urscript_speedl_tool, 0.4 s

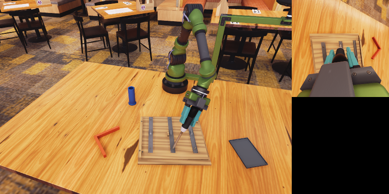R 162 570 573, -37 81 -46, -90 -43 -2, 39. Camera 720, -1 60 80, 100 2 0

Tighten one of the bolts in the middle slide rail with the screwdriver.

speedl(in_tool([-0.001, -0.001, 0.001, 0.00, 0.00, 0.00]), a=5)
rq_move(176)
